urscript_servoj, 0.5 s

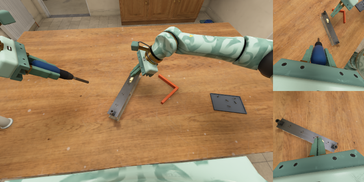R joints 89 34 -90 100 -107 59 -54, 525 -22 115, 11 57 -81, 97 12 22, 2. L joints 52 65 -23 127 124 -102 23, 447 243 239, 27 -47 -84, -87 -50 0, 37. Torso joints 255. Base. Camera 171 -5 516, 54 -5 -84, -8 -100 0
servoj([1.5568, 0.5946, -1.5710, 1.7416, -1.8708, 1.0256, -0.9429]) # right
rq_move(251) # right
servoj([0.9104, 1.1361, -0.4040, 2.2248, 2.1629, -1.7809, 0.3998]) # left
rq_move(170) # left
set_torso([0.255])
set_base([0.000, 0.000, 0.0000])

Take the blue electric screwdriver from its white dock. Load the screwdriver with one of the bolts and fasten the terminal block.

servoj([1.5478, 0.5286, -1.5568, 1.6760, -1.8489, 0.9812, -1.0694]) # right
rq_move(254) # right
servoj([0.9073, 0.8077, -0.4898, 2.2682, 1.8264, -1.6875, 0.5263]) # left
rq_move(193) # left
